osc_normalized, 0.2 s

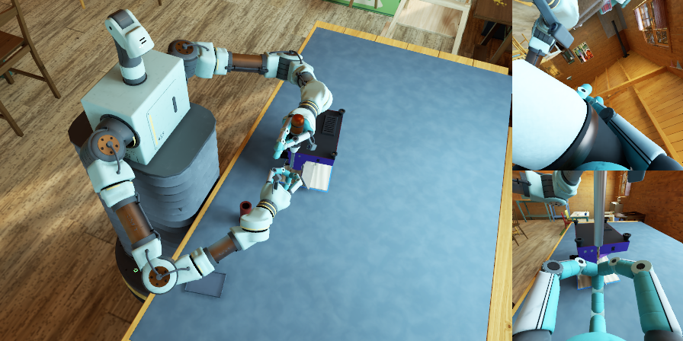R 501 46 970, 8 99 -11, 86 -12 -50, 0, tips 0 -7 132, 6 3 132, -6 4 131. L 495 -32 1164, -6 -100 1, 100 -6 -1, 21, tips 0 -19 141, 13 -12 155, -16 -9 156. Base. Camera 720 -747 2034, -24 57 -79, 92 40 1

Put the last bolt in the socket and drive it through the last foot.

[0.000, 0.004, 0.038, 0.000, 0.000, 0.000, 1.00, 0.000, 0.000, 0.000, 0.000, 0.000, 0.000, 0.000, 0.000, 0.000, -0.001, -0.002, -0.005, -0.014, 0.004, 0.000, 0.54, 0.000, -0.005, -0.007, 0.000, 0.000, 0.000, 0.020, 0.009, -0.013, 0.000, 0.000, 0.000]
